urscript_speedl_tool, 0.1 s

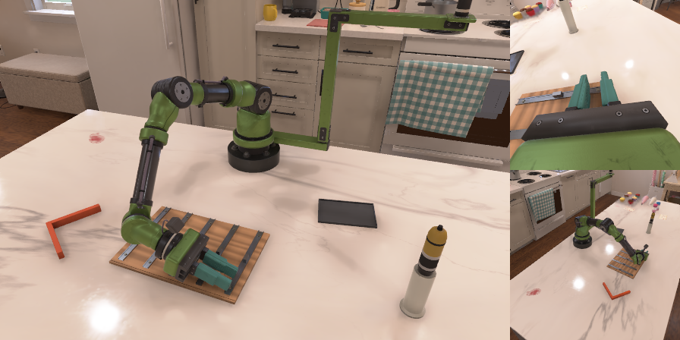R -61 592 518, 88 33 -34, -36 1 -93, 23. Camera 632, 0 54 84, 100 1 0

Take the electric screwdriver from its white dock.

speedl(in_tool([0.017, 0.002, 0.002, 0.03, -0.02, -0.04]), a=5)
rq_move(192)
